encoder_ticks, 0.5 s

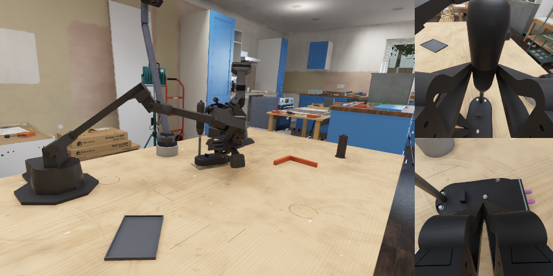R joints 54 53 50 44 91 70, 259 41 51, -67 26 -69, 36 93 0, 0. L joints 55 8 112 89 46 67, 213 -8 189, -26 -90 -36, -96 28 -1, 32. Camera 836 -689 337, -64 74 -23, 75 66 4
2659,2651,2620,2550,3087,2846,0,2675,2142,3328,3061,2576,2810,32

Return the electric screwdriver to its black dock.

2659,2651,2620,2550,3087,2846,0,2675,2113,3300,3015,2578,2883,21
